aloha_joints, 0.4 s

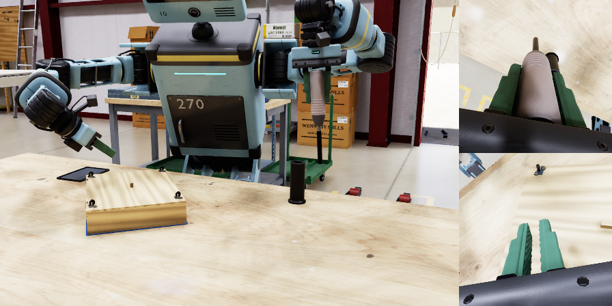R joints 119 30 -101 64 141 -101 76, 506 -164 899, -66 42 -63, 62 77 -13, 11. L joints 136 61 -83 98 97 -111 38, 497 380 1049, 1 7 -100, -1 -100 -7, 33. Torso joints 366. Base. Camera 1618 401 1168, -95 -20 -22, -21 98 -1
[2.366, 1.057, -1.448, 1.712, 1.698, -1.940, 0.664, 0.30, 2.074, 0.527, -1.761, 1.116, 2.457, -1.765, 1.324, 0.10, 0.366, 0.000, 0.000, 0.000]

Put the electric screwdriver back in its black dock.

[2.368, 1.052, -1.448, 1.711, 1.699, -1.944, 0.667, 0.01, 2.074, 0.531, -1.760, 1.118, 2.457, -1.763, 1.322, 0.10, 0.366, -0.002, 0.012, 0.068]
